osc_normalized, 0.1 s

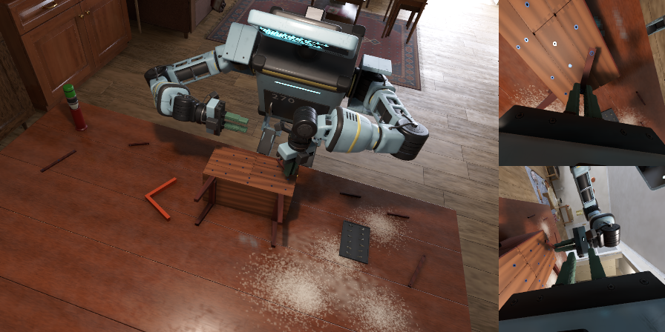R 432 -120 295, -1 100 0, 0 0 100, 24. L 469 60 189, 1 -4 -100, -73 69 -3, 9. Base. Camera 1270 92 1019, -67 -14 -73, -30 95 9

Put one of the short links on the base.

[0.000, 0.000, 0.000, 0.000, 0.000, 0.000, 0.57, -0.001, 0.001, -0.027, 0.015, -0.001, 0.002, 0.99, 0.000, 0.000, 0.000]
